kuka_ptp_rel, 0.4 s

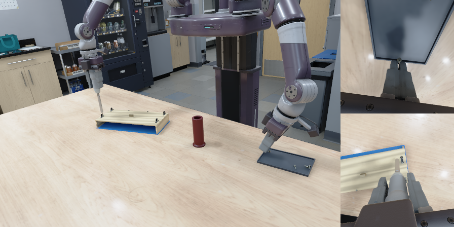R joints 5 54 33 50 0 42 -31, 562 -230 200, 1 0 -100, 43 -90 0, 35. L joints 51 81 29 44 23 46 -156, 344 446 33, 3 -41 -91, 100 8 0, 2. Torso joints 867. Base. Camera 1031 804 487, -59 -70 -39, -73 67 -10

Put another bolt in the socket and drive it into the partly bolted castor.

R: GRIP(0.0)
L: PTP_REL {A1 -2.27, A2 -13.60, A3 6.22, A4 10.67, A5 2.52, A6 -3.24, A7 3.26}
L: GRIP(5.1)
